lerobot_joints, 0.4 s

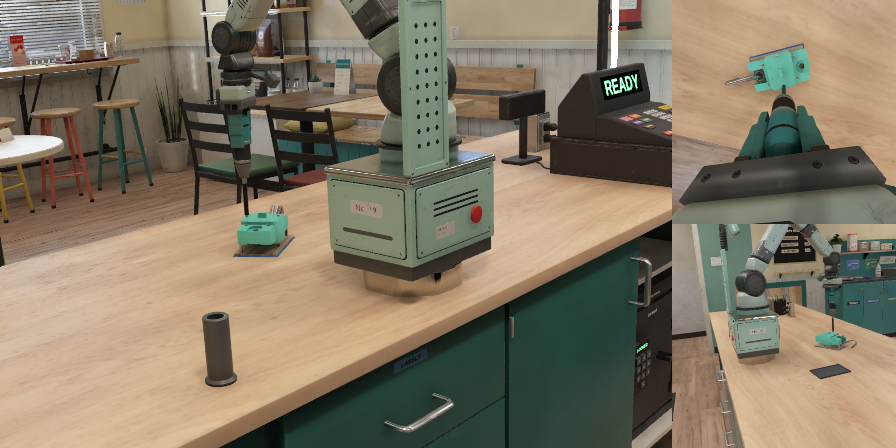R joints -12 29 -6 110 4 41 -26, 451 29 245, 1 0 -100, -50 87 0, 37. Camera -1038 1251 552, 68 -69 -26, -72 -69 -5
{"j1.pos": -11.9, "j2.pos": 28.6, "j3.pos": -5.6, "j4.pos": 109.5, "j5.pos": 4.0, "j6.pos": 41.1, "j7.pos": -26.1, "grip.pos": 39}

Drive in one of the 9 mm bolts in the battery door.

{"j1.pos": -12.5, "j2.pos": 28.6, "j3.pos": -5.9, "j4.pos": 109.6, "j5.pos": 3.6, "j6.pos": 41.1, "j7.pos": -25.4, "grip.pos": 28}
